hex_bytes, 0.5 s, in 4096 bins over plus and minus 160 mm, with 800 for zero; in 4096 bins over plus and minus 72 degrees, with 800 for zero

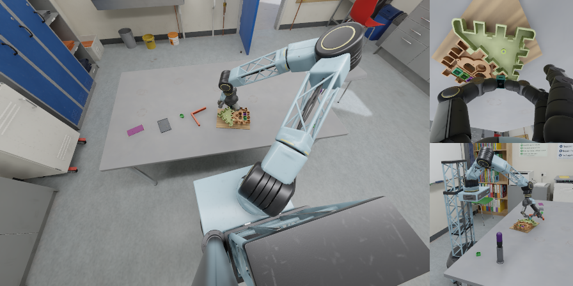R 118 793 735, 19 96 21, -71 -1 70, 12, tips 0 -20 158, 30 95 176, 0 15 160, -30 95 177. Base. Camera 878, 0 88 48, 100 0 0

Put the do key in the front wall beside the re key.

5C955F8C37D47A6C11FFF800800800800800800800800800800800800800800800
